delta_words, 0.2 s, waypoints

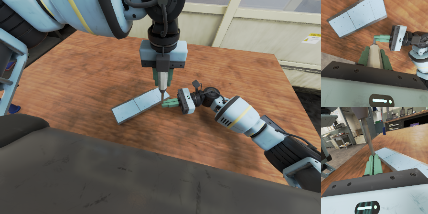R 16 397 260, -99 4 -15, -15 0 99, 2. L 8 258 259, 0 100 0, 100 0 -5, 30. Base. Camera 1245, 0 85 53, 100 0 0

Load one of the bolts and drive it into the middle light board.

R up 2 tipaway 0 close 1 L down 3 tipaway 0 close 15 B500500500
